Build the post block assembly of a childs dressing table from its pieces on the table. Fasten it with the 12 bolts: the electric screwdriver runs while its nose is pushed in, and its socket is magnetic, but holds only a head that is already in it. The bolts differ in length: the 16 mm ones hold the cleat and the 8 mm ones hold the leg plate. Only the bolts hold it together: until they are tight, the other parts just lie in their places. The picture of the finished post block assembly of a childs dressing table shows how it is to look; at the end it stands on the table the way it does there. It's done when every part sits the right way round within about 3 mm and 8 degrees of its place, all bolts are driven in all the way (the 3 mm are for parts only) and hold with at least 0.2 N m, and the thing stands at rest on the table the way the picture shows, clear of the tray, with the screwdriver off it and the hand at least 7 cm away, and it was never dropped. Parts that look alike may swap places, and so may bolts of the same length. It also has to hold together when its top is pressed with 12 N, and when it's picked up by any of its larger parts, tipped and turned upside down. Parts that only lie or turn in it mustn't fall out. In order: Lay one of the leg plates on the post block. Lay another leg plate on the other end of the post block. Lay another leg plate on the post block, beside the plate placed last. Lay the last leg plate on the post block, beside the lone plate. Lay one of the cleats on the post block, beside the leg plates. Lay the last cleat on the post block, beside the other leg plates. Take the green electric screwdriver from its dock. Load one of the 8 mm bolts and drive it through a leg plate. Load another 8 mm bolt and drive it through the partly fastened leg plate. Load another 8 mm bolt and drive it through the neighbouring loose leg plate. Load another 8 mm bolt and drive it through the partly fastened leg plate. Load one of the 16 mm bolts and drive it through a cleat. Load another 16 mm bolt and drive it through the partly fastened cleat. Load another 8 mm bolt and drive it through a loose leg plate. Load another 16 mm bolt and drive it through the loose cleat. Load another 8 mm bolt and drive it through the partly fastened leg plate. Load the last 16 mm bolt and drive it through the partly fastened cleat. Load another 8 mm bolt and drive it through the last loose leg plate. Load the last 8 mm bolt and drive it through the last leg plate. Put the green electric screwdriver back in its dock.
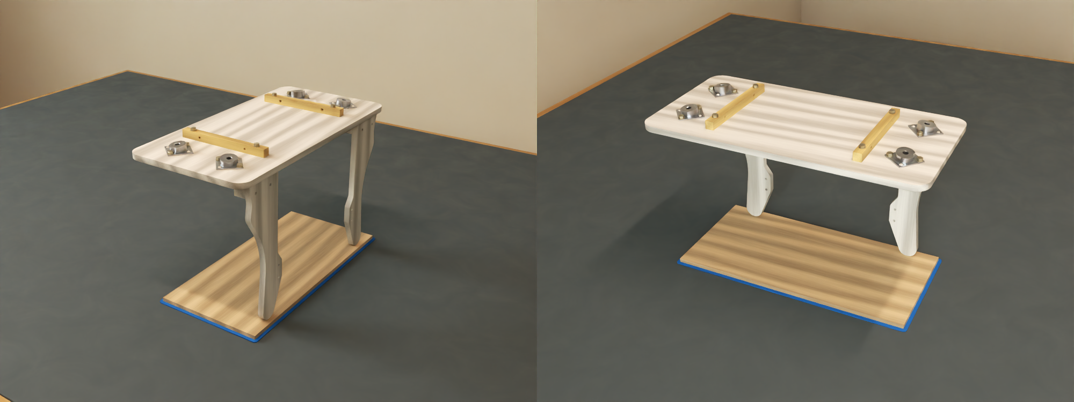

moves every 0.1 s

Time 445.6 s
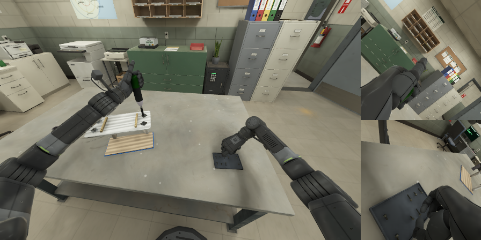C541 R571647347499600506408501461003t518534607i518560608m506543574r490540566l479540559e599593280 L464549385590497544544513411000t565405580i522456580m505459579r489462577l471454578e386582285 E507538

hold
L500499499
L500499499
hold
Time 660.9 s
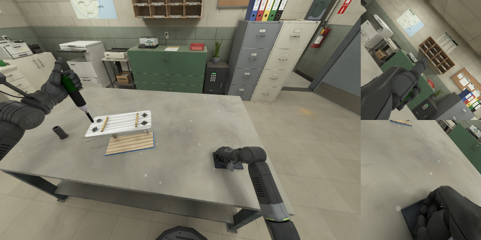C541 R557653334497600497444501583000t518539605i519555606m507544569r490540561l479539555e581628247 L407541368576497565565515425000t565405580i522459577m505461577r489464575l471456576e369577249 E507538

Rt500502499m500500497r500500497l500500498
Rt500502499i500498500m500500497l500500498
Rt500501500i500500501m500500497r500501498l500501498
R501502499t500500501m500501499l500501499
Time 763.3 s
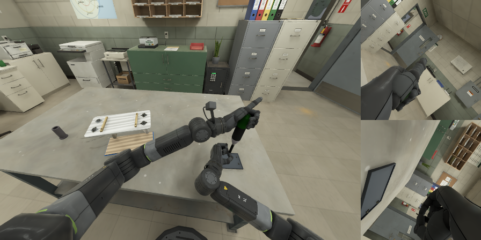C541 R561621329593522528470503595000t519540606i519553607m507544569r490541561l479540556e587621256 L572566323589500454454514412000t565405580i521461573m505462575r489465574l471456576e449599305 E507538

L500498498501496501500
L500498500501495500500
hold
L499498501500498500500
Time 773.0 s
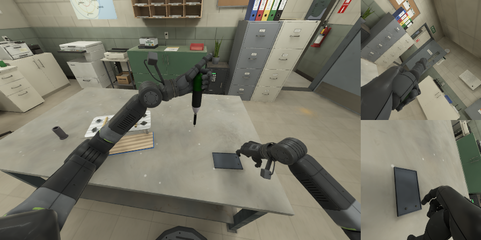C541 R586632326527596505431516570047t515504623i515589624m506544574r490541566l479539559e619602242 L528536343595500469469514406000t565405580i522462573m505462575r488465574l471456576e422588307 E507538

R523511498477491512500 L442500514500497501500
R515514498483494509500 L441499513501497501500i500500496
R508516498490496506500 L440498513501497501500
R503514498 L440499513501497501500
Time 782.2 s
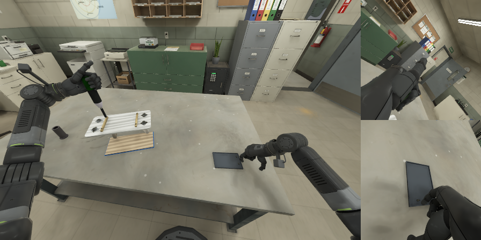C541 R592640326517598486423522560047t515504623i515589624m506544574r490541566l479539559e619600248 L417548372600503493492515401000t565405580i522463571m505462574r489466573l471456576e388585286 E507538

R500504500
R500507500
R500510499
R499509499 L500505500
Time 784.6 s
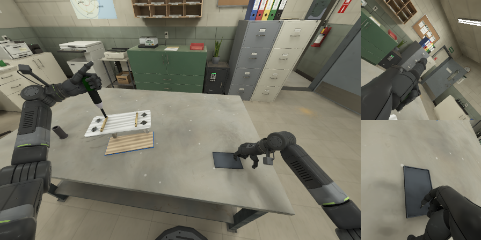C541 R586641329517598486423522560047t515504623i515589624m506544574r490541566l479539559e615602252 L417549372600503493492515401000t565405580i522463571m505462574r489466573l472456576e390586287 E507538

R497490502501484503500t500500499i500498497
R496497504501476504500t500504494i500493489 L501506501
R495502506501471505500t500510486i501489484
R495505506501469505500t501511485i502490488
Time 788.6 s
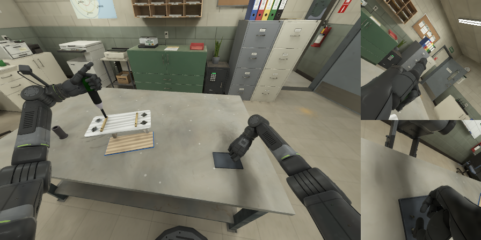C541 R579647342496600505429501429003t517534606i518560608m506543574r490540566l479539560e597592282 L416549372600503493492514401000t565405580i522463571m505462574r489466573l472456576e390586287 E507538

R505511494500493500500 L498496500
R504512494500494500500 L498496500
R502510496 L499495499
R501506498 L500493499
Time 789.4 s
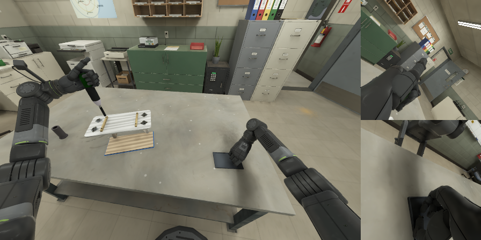C541 R581652341496600505435501424003t517534606i518560608m506543574r490540566l479539560e596593282 L415544372600500492493513401000t565405580i522464571m505463574r489466573l471456576e391584288 E507538

L501479498
L501484498
hold
hold
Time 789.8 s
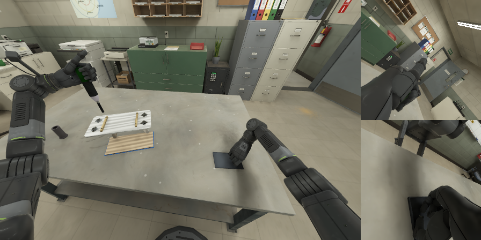C541 R581652341496600505435501424003t517534606i518560608m506543574r490540566l479539560e596593282 L415539372600500493493513401000t565405580i522464571m505463574r489466573l471456576e390581289 E507538

hold
Ri500500501
hold
Rt500501500i500499500
Rt500504499i500497499m500500498r500500498l500501498
R501501499t501505498i501496498m500500497r500500497l501500497
Rm500500497r500500497l501500497
Rm500500497r500500497l500500497
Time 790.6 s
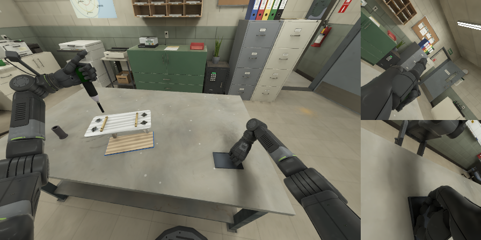C541 R581652341496600505435501424000t518538604i519557606m506543571r490540563l479539556e596593282 L415539372600500493493513401000t565405580i522464571m505463574r489466573l471456576e390581289 E507538

Ri500498500m500500497r500500497
R500500498t500501500m500500497r500500497l500500498
Rt500501500m500500497r500500497l501501498
R501501499t500502500i500498500m500500497r500501497l501501498
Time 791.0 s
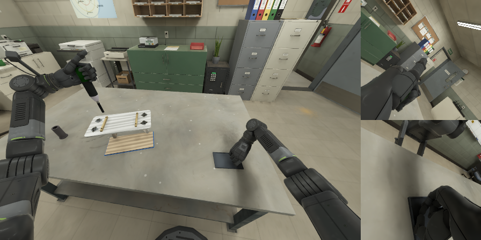C541 R581653340496600505435501424000t518540604i519555605m506543567r491540559l479540553e596594282 L415539372600500493493513401000t565405580i522464571m505463574r489466573l471456576e390581289 E507538

Rm500500497l500501498
Rm500501498
Rm500501498r499501499
Rt500502499i500498500r499501499l500501499
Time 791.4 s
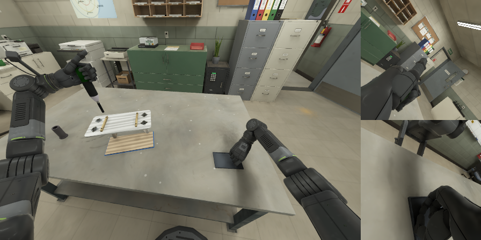C541 R581653341496600505435501424000t518540605i519554605m506544564r490541557l479541552e596593282 L416539372600500493493513401000t565405580i522464571m505463574r489466573l471456576e390581289 E507538

Rm500501499
Rr500501499l500501499
hold
Rr500501499
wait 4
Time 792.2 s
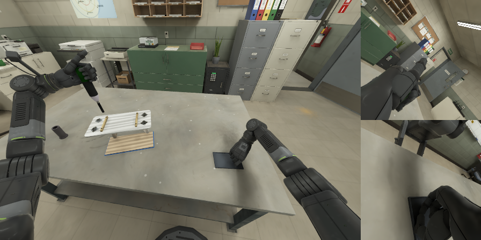C541 R581653341496600505435501424000t518540605i519554606m506545563r490543556l478542551e596593282 L416539372600500493493513401000t565405580i522464571m505463574r489466573l471456576e390581289 E507538

Re491508499
R501500499t500504499i501497500
Ri501497499
hold
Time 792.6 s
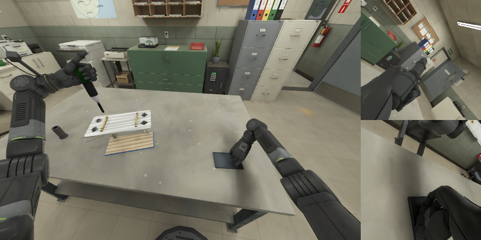C541 R581652341496600505435501424000t518540605i520554606m506545563r490543556l478542551e594595282 L416539372600500493493513401000t565405580i522464571m505463574r489466573l471456576e390581289 E507538

R501500498t500505498i500496499
hold
hold
Ri501495498
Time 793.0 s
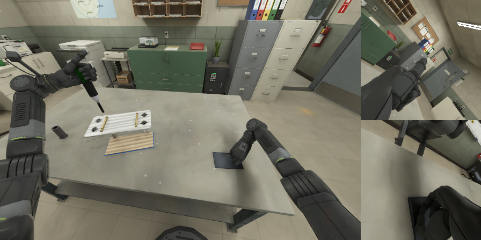C541 R581652341496600505435501424000t518540606i519554607m506545563r490543556l478542551e594596282 L416539372600500493493513401000t565405580i522464571m505463574r489466573l471456576e390581289 E507538

hold
hold
Rt500506497
hold
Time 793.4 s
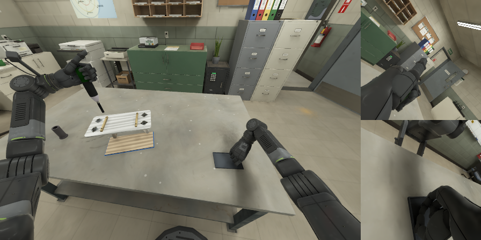C541 R581652341496600505435501424000t518540606i519553607m506545563r490543556l478542551e594596282 L416539372600500493493513401000t565405580i522464571m505463574r489466573l471456576e390581289 E507538

Re496503500
Rt500505497i500496498
R501499499t500504498i500497499
R501498499t500503498i500498499
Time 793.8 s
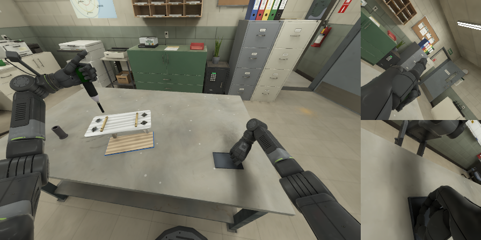C541 R581652341496600505435501424000t518540606i519553607m506545563r490543556l478542551e593596282 L416539372600500493493513401000t565405580i522464571m505463574r489466573l471456576e390581289 E507538

R500496499t500503499m500499501r500500501l500499501e504495500
R500496499t500502499m500499502r500500502l500499502
R501496499i500498499m500499503r500499502
Rr500499502l501499502
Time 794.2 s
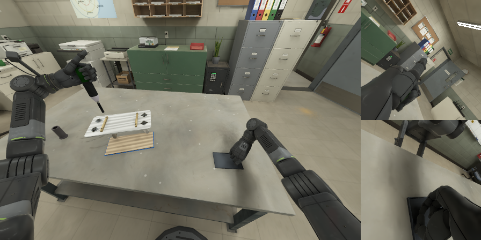C541 R581652341496600505435501424000t518541606i519554607m506544565r490542558l478541552e594595282 L415539372600500493493513401000t565405580i522464571m505463574r489466573l471456576e390581289 E507538

Rt500501499i500499499m500500502r500499502
Rm500500502l501500502
Rr500500501
Rm500500502r500500501l500500501
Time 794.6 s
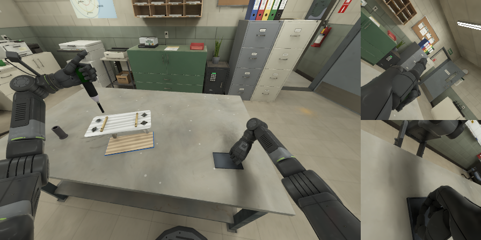C541 R581651341496600505435501424000t518541605i519554607m506544568r490541560l479540555e594595282 L415539372600500493493513401000t565405580i522464571m505463574r489466573l471456576e390581289 E507538

hold
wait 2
Rt500501500
Rr500500501
hold
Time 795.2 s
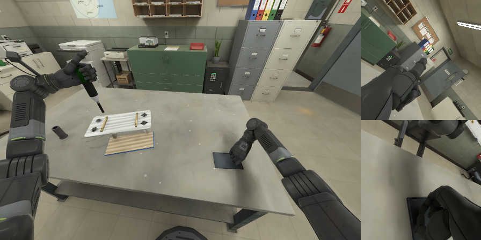C541 R581651341496600505435501424000t518541606i519554607m506544568r490541561l479540555e594595282 L415539372600500493493513401000t565405580i522464571m505463574r489466573l471456576e390581289 E507538

hold
hold
hold
hold
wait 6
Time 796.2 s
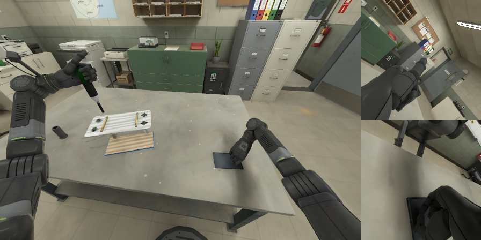C541 R581651341496600505435501424000t518541606i519554607m506544568r490541561l479540555e594595282 L415539372600500493493513401000t565405580i522464571m505463574r489466573l471456576e390581289 E507538

hold
hold
hold
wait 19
R501497499 L507498497
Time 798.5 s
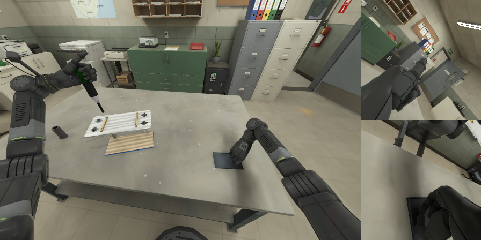C541 R581651341496600505435501424000t518541606i519554607m506544568r490541561l479540555e594595282 L416539372600500493493513401000t565405580i522464571m505463574r489466573l471456576e390581289 E507538

R501494499 L516498494
R501488498501501500500e509494498 L531498490500502501500
R500484498502503500500e515493495 L544498487500503501500
R499482497504509501500e522495487 L554498485500503501500
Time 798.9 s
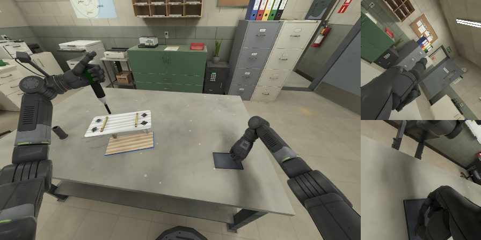C541 R581647341496600507433503426000t518541606i519554607m506544568r490541561l479540555e598594281 L428539369600501490490513401000t565405580i522464571m505463574r489466573l471456576e391586287 E507538

R497483496506514503500 L558499484500503501500
R495484494508519504500 L558498483501503501500e506514496
R494485494510522504500 L558498483501503501500
R493486494511524504500 L557499483500503501500
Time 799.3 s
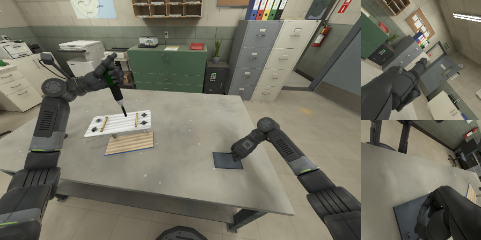C541 R579641339496598520416507447000t518541606i519554607m506544568r490541561l479540555e607597270 L450539363599501486486514402000t565405580i522464571m505463574r489466573l471456576e393592286 E507538

R494486495512525504500 L557498483500504501500
R494486494511525504500 L557499483500504501500
R493486494511525504500 L557499484500503501500
R492486494511524504500e515506464 L558499484500503501500i500499495r500499495
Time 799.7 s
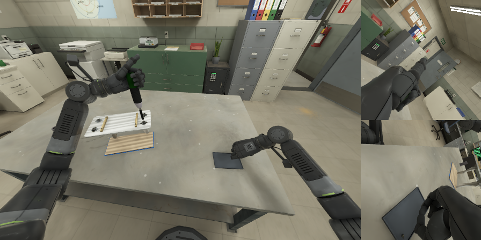C541 R576635336501594535402508480000t518541606i519554607m506544568r490541561l479540555e614601256 L473540357598501481481513403000t565405580i522464571m505463574r489466573l471456576e398596288 E507538

R492486495512524504500 L557498484501503500500
R492487495512524503500 L557498484501503501500
R492488495512524502500 L556498484500503501500
R491489495512523499500 L556498483500503501500
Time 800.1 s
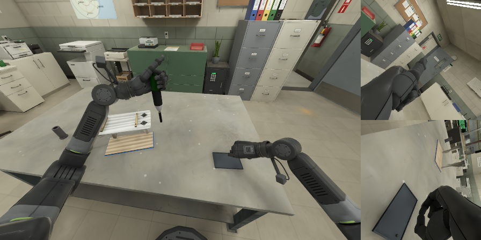C541 R574631334512587548401506513000t518541606i519554607m506544568r490541561l479540555e618603243 L495540351597501477477513404000t565405580i522464570m505463574r489466573l471456576e405597293 E507538

R491491495513521496500 L556499483500503501500
R490493495514521492500 L557499483500503501500
R490494496514521489500 L558499484500503501500
R490494496514521488500e472529494 L557499483501503501500i500499495
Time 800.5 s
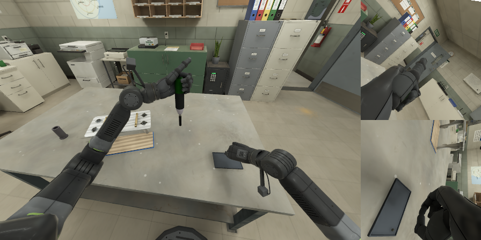C541 R570627333535575556410511542000t518541606i519554607m506544568r490541561l479540555e615609237 L518540345596501472472513405000t565405580i522464570m505463574r489466573l471456576e417597300 E507538

R490494497514520488500 L556499483501503501500
R490495497514521488500i500499500 L555499484500503501500
R491495497514521487500 L554499484500502501500
R491496497513521487500 L545499487500502501500
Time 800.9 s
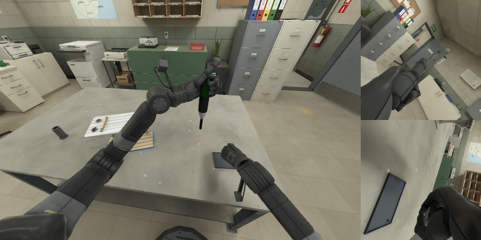C541 R567625331561557555427514567000t518541606i519554607m506544568r490541561l479540555e600621236 L540540338595501468468513406000t565405580i522464570m505463574r489466573l471456576e433598305 E507538

R491495498513521487500 L532498490
R490495498513521487500 L517498494
R490495499513521487500
R491496499513520487500
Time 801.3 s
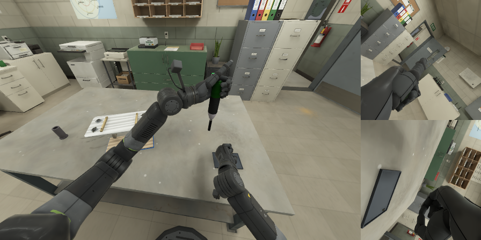C541 R564623329583537542451510587000t518541606i519554607m506544568r490541561l479540555e583629236 L546540337595501468468513406000t565405580i522464570m505463574r489466573l471456576e441598306 E507538

R492496499512519488500 L498499499
R493496498510516490500e476505509 L499499499
R495496499507511493500
R498497499504506496500e496499508
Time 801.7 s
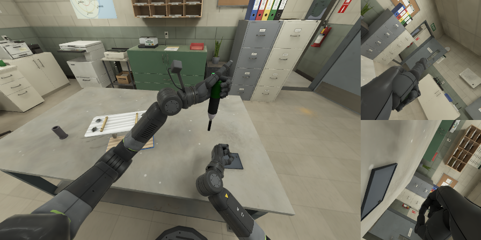C541 R562621328593522529470504595000t518541606i519554607m506544568r490541561l479540555e573631239 L546540337595501468468513406000t565405580i522464570m505463574r489466573l471456576e441598305 E507538

hold
R500499499
hold
hold
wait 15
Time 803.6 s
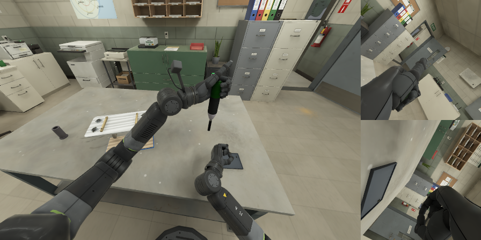C541 R562621328594522528470503595000t518541606i519554607m506544568r490541561l479540555e573631240 L546540337595501468468513406000t565405580i522464570m505463574r489466573l471456576e441598306 E507538

L504499496501502501500
L510501493501505501500e499492505
R500499499501500500500 L522504487501509501500e499484510
L533507481501513501500
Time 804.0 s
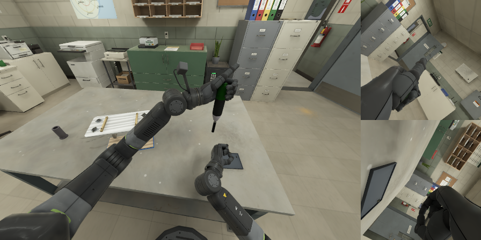C541 R562621328594521528470503595000t518541606i519554607m506544568r490541561l479540555e573631240 L552542333592501460460513409000t565405580i522464570m505463574r489466573l471456576e441595307 E507538

L539512477500515501500
L540517476500513501500
L535522478501509501500
L528526481i500499495e517510493
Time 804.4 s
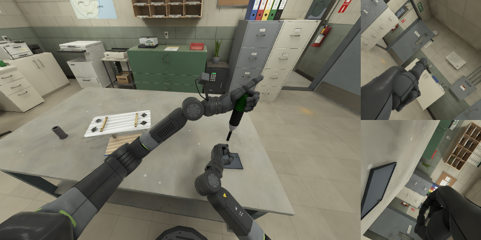C541 R562621328593521528470503595000t518541606i519554607m506544568r490541561l479540555e573631240 L566550324584502446446513417000t565405580i522464570m505463574r489466573l471456576e450595308 E507538

L520528486
L513527490500500501500
L507523494
L503516496
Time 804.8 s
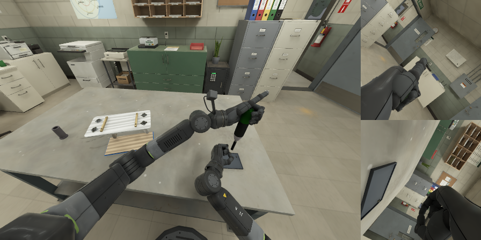C541 R562621328593521528470503595000t518541606i519554607m506544568r490541561l479540555e573631240 L571560321584502445446513417000t565405580i522464570m505463574r489466573l471456576e453600304 E507538

L500509498
hold
hold
hold
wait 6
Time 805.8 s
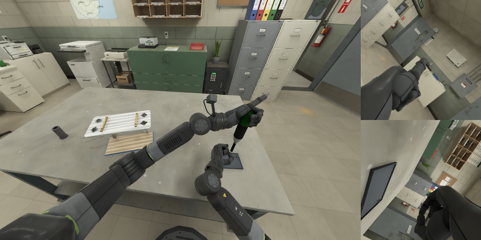C541 R562621328593521528470503595000t518541606i519554607m506544568r490541561l479540555e573631240 L571562321584502445446513417000t565405580i522464570m505463574r489466573l471456576e453601303 E507538

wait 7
L499500499
L499503499
L499505499
L499504499
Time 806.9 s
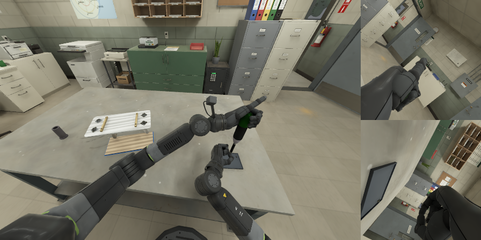C541 R562621328593521528470503595000t518541606i519554607m506544568r490541561l479540555e573631240 L571564321584502445446513417000t565405580i522464570m505463574r489466573l471456576e453602302 E507538

R499498499 L499503499
L500501499
L500501499
hold
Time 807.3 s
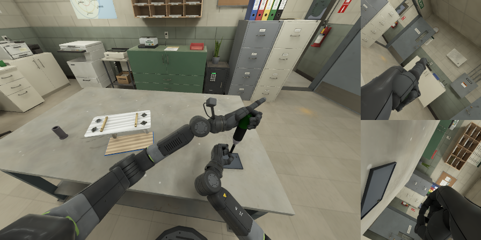C541 R562621328593521528470503595000t518541606i519554607m506544568r490541561l479540555e573631240 L572565321584502445446513417000t565405580i522464570m505463574r489466573l471456576e453603302 E507538

L499500500
hold
L500499500501498501500
L501498500501496501500
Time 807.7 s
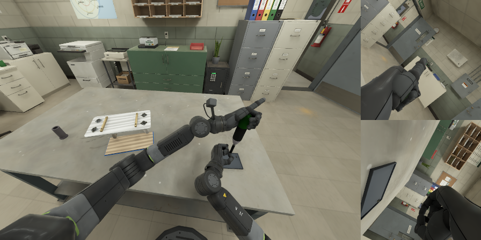C541 R562621328593521528470503595000t518541606i519554607m506544568r490541561l479540555e573631240 L572566321585502447447513416000t565405580i522464570m505463574r489466573l471456576e453603302 E507538

L500498499501496500500e498500500
L499498499501496500500
L498499499501500501500
L498499498500505501500e495491507
